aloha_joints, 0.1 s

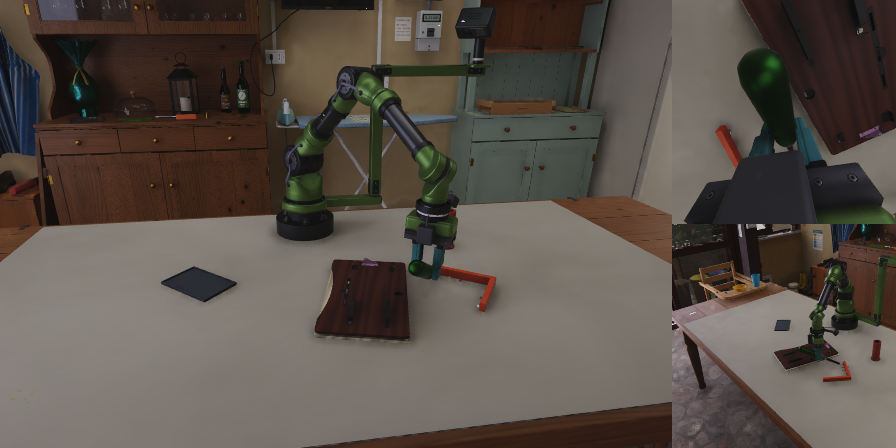R joints -31 41 -7 81 -14 71 39, 441 220 72, -3 -2 -100, -58 -81 3, 32. Camera 1257 -93 507, -92 14 -36, 15 99 0
[-0.539, 0.718, -0.120, 1.419, -0.245, 1.237, 0.686, 0.34]

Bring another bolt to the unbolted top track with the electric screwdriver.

[-0.572, 0.764, -0.151, 1.339, -0.305, 1.357, 0.714, 0.24]
